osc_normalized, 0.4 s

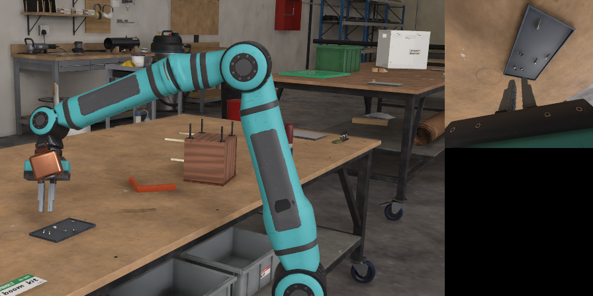R 638 339 68, -25 31 -92, -80 -60 1, 12. Base. Camera -501 1337 555, 51 -83 -21, -85 -53 3

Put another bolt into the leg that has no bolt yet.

[0.001, 0.025, -0.005, 0.007, -0.001, 0.009, 0.79, 0.000, 0.000, 0.000]
